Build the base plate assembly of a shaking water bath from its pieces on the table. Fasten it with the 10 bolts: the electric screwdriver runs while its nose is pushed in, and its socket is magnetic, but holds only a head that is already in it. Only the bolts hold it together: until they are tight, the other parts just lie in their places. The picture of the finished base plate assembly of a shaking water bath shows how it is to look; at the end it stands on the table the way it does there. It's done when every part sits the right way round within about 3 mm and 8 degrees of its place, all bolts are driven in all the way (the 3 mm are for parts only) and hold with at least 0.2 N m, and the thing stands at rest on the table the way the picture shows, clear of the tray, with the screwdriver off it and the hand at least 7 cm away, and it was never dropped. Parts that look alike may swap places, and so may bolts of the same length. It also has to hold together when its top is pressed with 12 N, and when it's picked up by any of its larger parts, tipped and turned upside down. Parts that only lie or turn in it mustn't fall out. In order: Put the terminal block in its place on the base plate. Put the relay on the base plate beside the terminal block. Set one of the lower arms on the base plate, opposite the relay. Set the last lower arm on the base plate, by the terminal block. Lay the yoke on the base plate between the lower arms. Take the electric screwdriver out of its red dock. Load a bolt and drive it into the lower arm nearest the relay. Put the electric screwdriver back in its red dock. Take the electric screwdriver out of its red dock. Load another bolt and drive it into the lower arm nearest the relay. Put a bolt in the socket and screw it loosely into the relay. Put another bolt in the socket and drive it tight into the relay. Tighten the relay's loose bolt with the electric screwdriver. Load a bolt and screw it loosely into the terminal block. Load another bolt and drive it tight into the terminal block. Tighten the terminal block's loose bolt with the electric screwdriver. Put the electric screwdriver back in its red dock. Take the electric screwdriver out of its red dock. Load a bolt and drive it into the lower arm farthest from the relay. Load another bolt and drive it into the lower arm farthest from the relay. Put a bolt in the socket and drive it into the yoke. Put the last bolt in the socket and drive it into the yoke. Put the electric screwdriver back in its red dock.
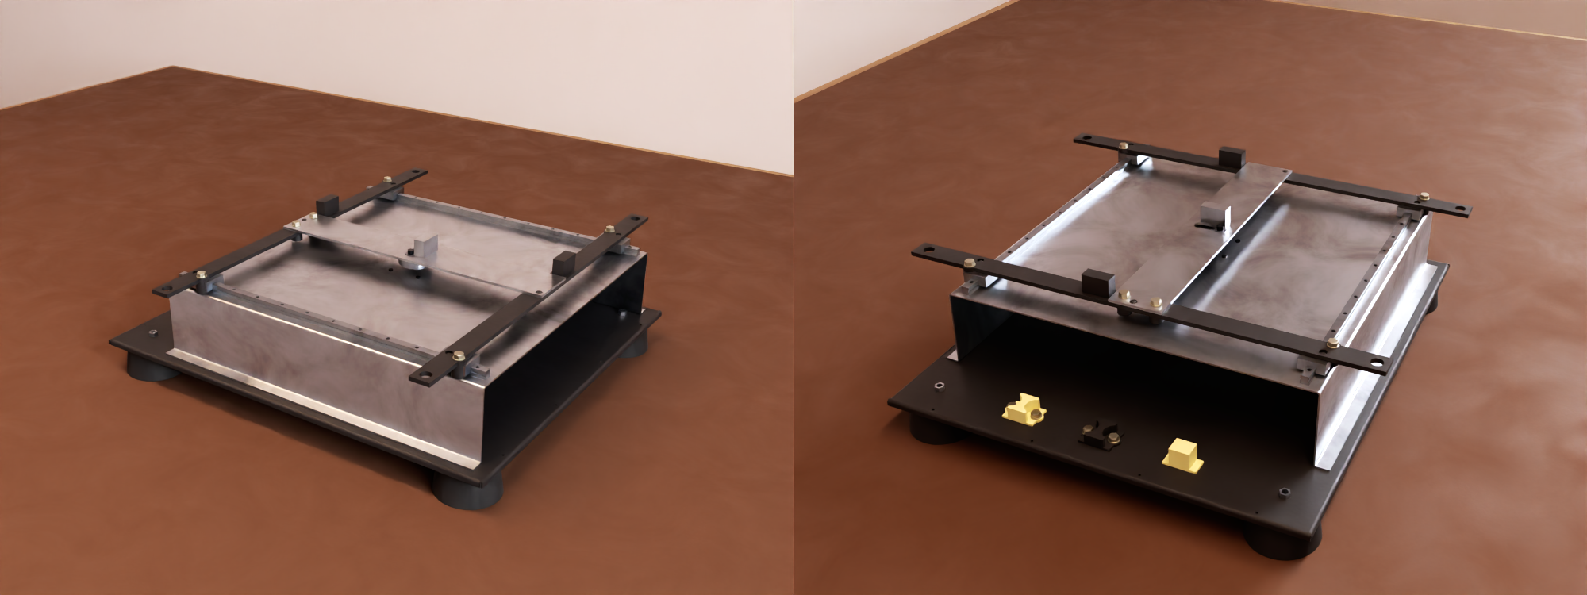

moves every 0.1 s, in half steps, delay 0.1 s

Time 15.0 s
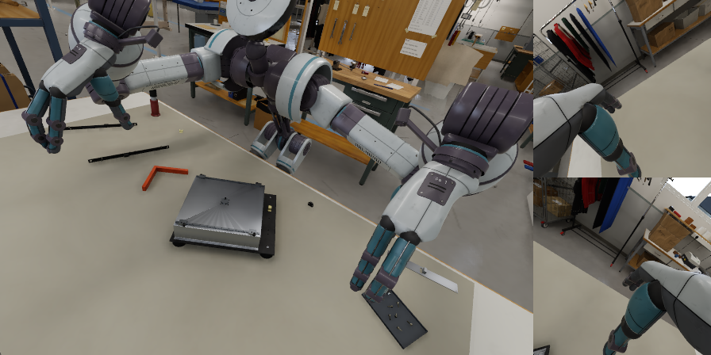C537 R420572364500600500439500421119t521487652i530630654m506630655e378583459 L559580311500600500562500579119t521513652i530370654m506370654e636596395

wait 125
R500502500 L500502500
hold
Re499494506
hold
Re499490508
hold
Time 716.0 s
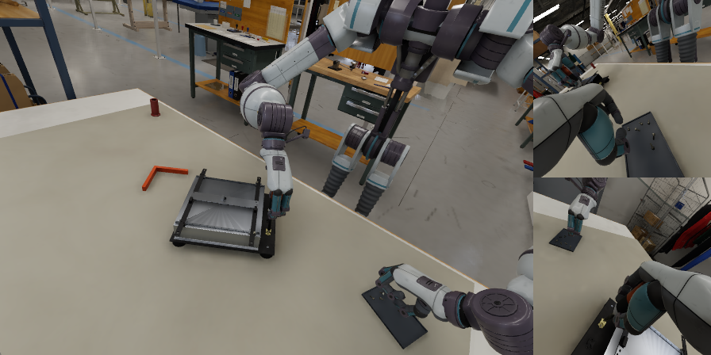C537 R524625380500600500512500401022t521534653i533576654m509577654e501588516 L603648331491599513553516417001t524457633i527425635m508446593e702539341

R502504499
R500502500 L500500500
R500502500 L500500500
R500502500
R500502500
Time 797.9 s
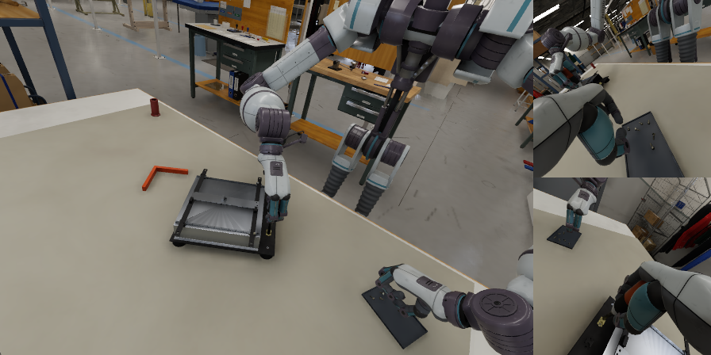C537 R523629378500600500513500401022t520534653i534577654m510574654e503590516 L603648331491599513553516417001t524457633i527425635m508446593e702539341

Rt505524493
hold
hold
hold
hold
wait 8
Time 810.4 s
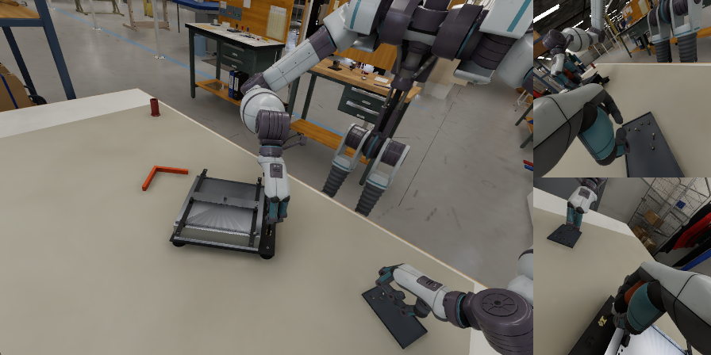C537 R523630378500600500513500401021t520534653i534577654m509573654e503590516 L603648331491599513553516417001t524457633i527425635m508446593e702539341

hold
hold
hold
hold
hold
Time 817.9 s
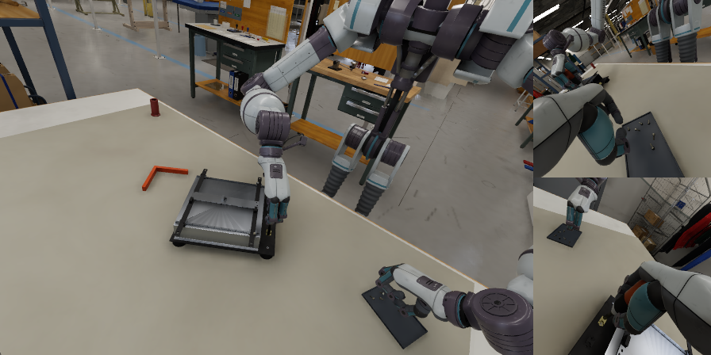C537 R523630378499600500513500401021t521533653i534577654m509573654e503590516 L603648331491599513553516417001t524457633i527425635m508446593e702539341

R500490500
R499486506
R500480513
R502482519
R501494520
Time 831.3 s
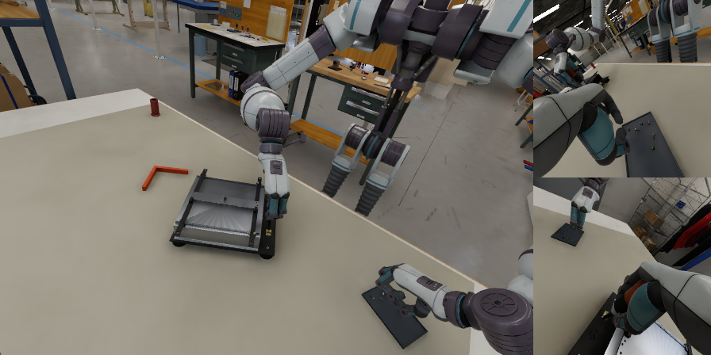C537 R523631383499600500513500401021t521533653i534577654m509573654e503590520 L603648331491599513553516417001t524457633i527425635m508446593e702539341

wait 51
L501504502500502500500
R501502502 L503510507500506500500
R500498500 L505522516500512500500
R500496500 L510538525500518500500
R500494500 L513544526500518500500
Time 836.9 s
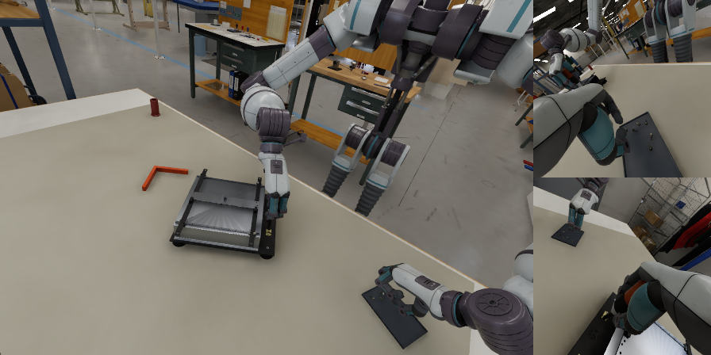C537 R523630383499600500513500401021t521533653i534577654m509573654e503590520 L604650332492599514549516414001t524457633i527425635m508446593e701541341

R500484500 L508540517500512500500
R500474500 L501528507e483510501
R500468500 L501518504
R501478502 L501512502
R501492502 L501510502
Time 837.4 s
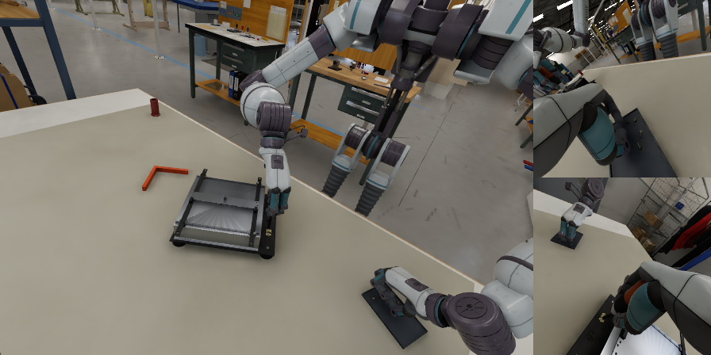C537 R523625382499600500513500401021t521534653i534578654m509573654e502588519 L605659336493599514541516410001t524457633i527425635m508446593e697545341

L500506500
hold
hold
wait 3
L500502500
L498504501
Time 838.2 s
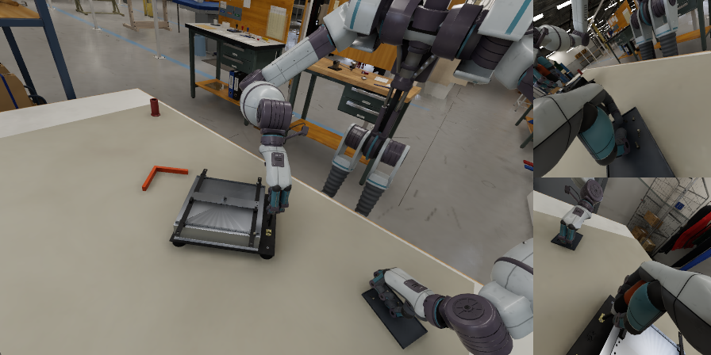C537 R523624383499600500512500401021t521534653i534578654m509573654e501588519 L606660336493599514541516410001t524457633i527425635m508446593e696546342

hold
L501502502
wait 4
L500502500
hold
L500502500
hold
hold
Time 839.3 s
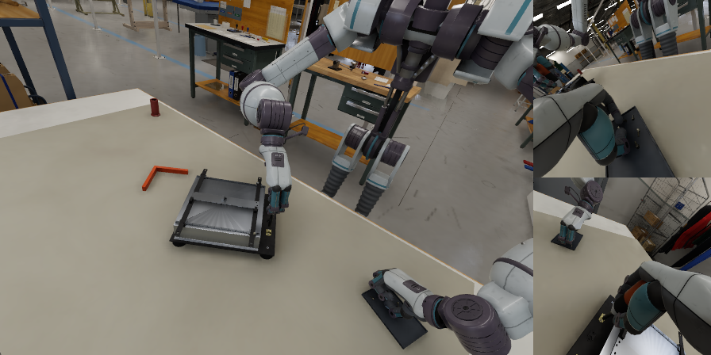C537 R523624383499600500513500401021t521534653i534578654m509573654e501588519 L606661336493599514541516410001t524457633i527425635m508446593e696546342

Lt499501500
Rt505524493
Lt499500500i500501500
Lt500496500i500504500
Li500505500
Lt500496500i500505500
Lt500497500i500505500
Lt500497500i501505500
Lt500497500
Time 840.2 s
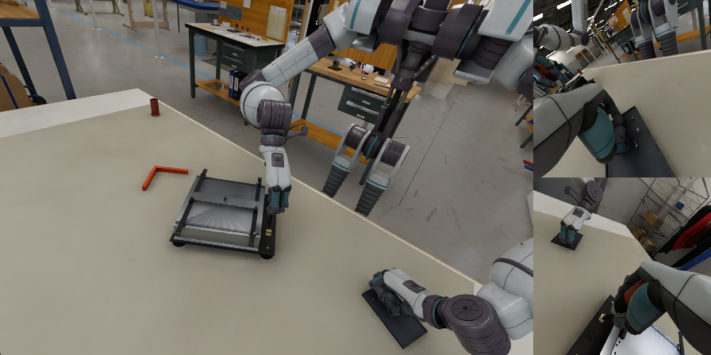C537 R523624383499600500512500401021t521534653i534578654m509573654e501588519 L606661336493599514541516410000t524453633i527431635m508446593e696546342

Lt500497500
Lt500500499
Lt500498499i500504498m500500497
Lm500501496
L501496502t501497499
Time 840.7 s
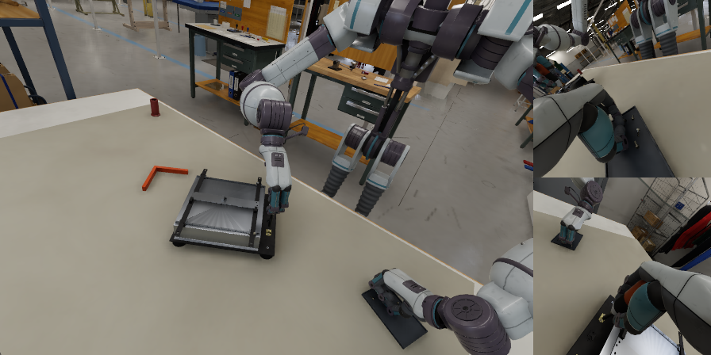C537 R523624383499600500513500401021t521534653i534578654m509573654e501588519 L606661336493599514541516410000t524451633i528434636m508446592e696546342

L500490503m500500496
L500480500m500500496
L500472500m500500496
L501472502m500500496
L501476502
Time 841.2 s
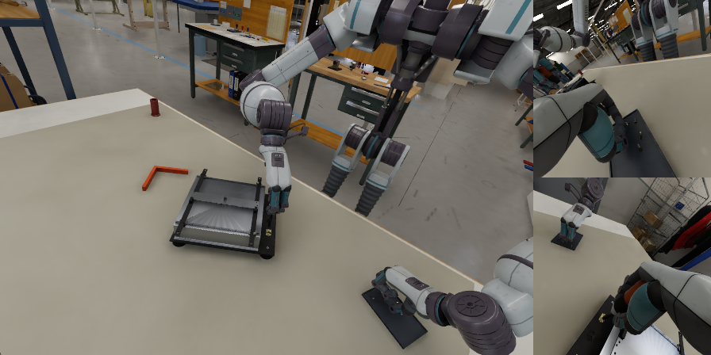C537 R523624382499600500513500401021t521534653i534578654m509573654e501588519 L605657336493599514541516410000t524451633i528435635m508447586e698544341

L501486502m500499497
hold
Lm500499498
hold
hold
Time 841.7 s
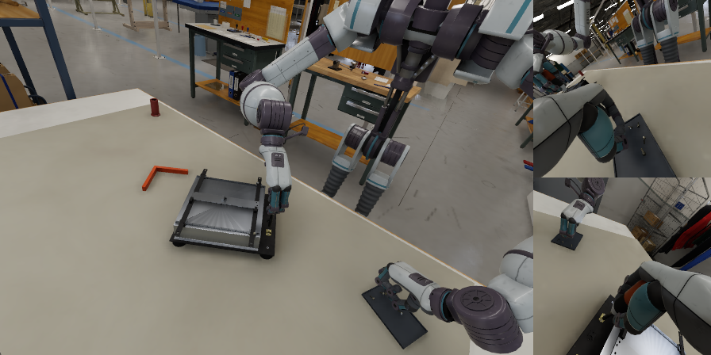C537 R523625383499600500512500401021t521534653i534578654m509573654e501588519 L606654337493599514541516410000t524451633i528435635m509445581e700543341

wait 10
Lt501497498
hold
hold
Rt504524493
hold
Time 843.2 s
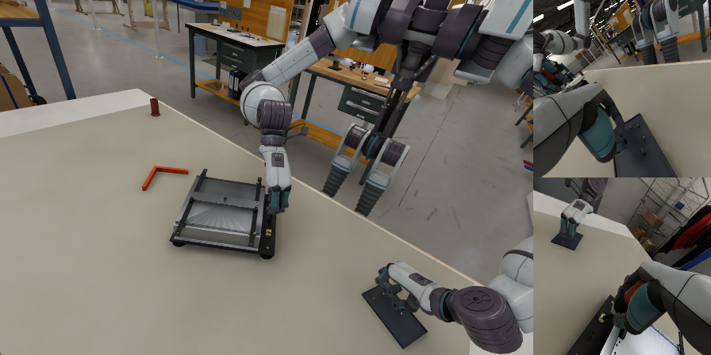C537 R523624383499600500513500401021t521534653i534578654m509573654e501588519 L606654337493599514541516410000t524451633i528435635m509445581e699543341

hold
Rt505524493e480480501
Re462458500
Re458448498
Re459446497
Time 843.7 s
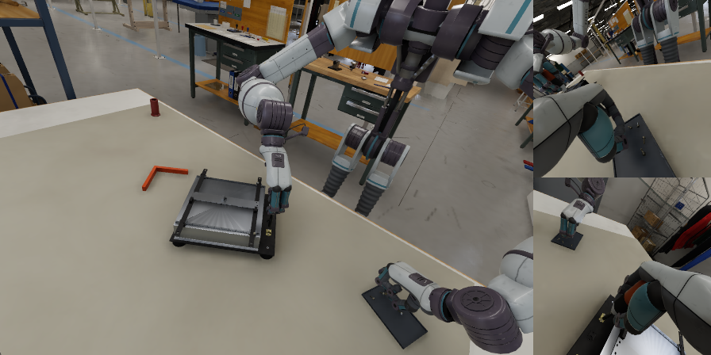C537 R523625383499600500512500401021t520534653i534578654m509573654e497584519 L606654337493599515541516410000t524451633i528435635m509445581e700543341

R500496500e462446497 Li500502499
Re463446496
Re465446495
Re468448492
Re471448493
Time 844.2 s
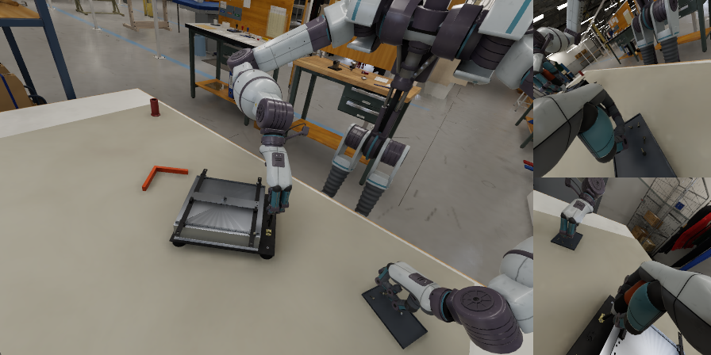C537 R523624382499600500512500401021t520534653i534578654m509573654e487569518 L606654337493599514541516410000t524451633i528435635m509445581e700543341

Re474448490
Re476448489
Re477450488
Re479450486
Re482456487
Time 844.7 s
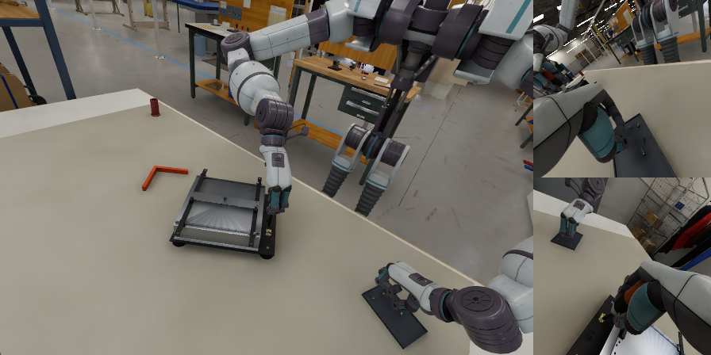C537 R523624382499600500513500401021t520534653i534578654m509573654e480556515 L606654337493599515541516410000t524451633i528435635m509445581e699543341

hold
hold
Lt501496498
hold
hold
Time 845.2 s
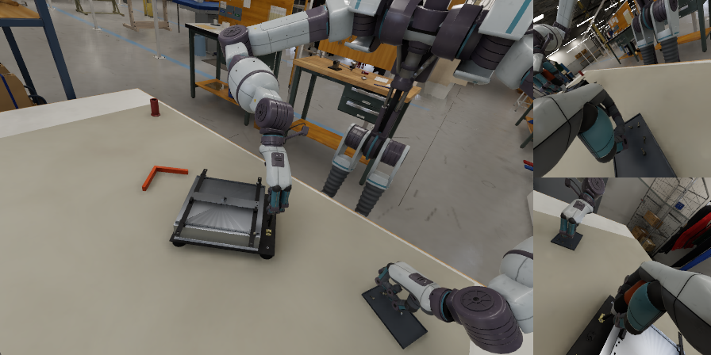C537 R523624382499600500512500401021t520534653i534578654m509573654e478550513 L606654337493599514541516410000t524451633i528435635m509445581e700543341

Li500502500
R500498500
L500498500498498501500
L498494501494494502500
Rt506524493 L498490504488488504500e532478502
L499486506481480508500
